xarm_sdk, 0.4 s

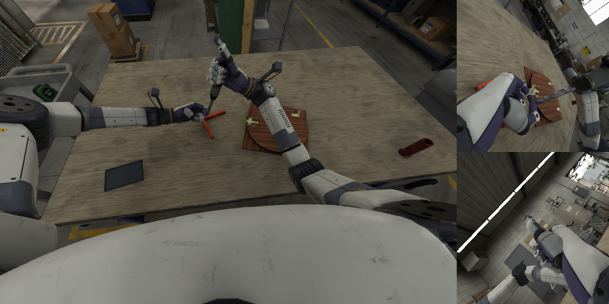R 523 -5 347, -57 74 37, 82 46 34, 0, tips 67 94 80, 22 35 63, 5 32 58, -11 29 54, -27 35 66. L 562 15 129, -46 -88 -10, -87 43 24, 0, tips 18 -40 106, 19 -52 108, 6 -44 66, -10 -42 59, -21 -41 53. Base. Camera 116 -9 601, 49 -6 -87, -13 -99 0
right.set_servo_cartesian([523.4, -4.6, 347.2, 43.0, -59.8, -99.6])
right.set_gripper_position(0)
right.move_thumb(67.1, 94.1, 79.7)
right.move_index(22.5, 35.3, 63.4)
right.move_middle(5.4, 31.6, 58.5)
right.move_ring(-11.1, 28.5, 54.3)
right.move_little(-27.2, 35.3, 66.2)
left.set_servo_cartesian([561.6, 14.5, 129.0, 112.9, -75.1, -49.7])
left.set_gripper_position(0)
left.move_thumb(17.9, -40.3, 106.0)
left.move_index(19.3, -52.2, 107.9)
left.move_middle(6.3, -43.9, 66.3)
left.move_ring(-10.3, -41.7, 58.9)
left.move_little(-21.2, -40.9, 53.2)
base.move(0.0, 0.0, 0.0)

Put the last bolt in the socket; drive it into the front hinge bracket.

right.set_servo_cartesian([523.0, -4.5, 347.8, 43.5, -59.9, -100.1])
right.move_thumb(63.8, 96.0, 79.7)
right.move_index(22.5, 36.0, 60.9)
right.move_middle(4.7, 35.7, 56.4)
right.move_ring(-11.2, 31.4, 50.7)
right.move_little(-27.8, 36.6, 63.5)
left.set_servo_cartesian([561.8, 14.0, 131.7, 113.0, -75.2, -49.8])
left.move_thumb(18.6, -43.0, 104.8)
left.move_index(19.4, -49.8, 106.5)
left.move_middle(6.3, -43.9, 66.2)
left.move_ring(-10.4, -41.9, 58.7)
left.move_little(-20.8, -40.9, 53.1)
base.move(0.0, -0.2, 0.0)
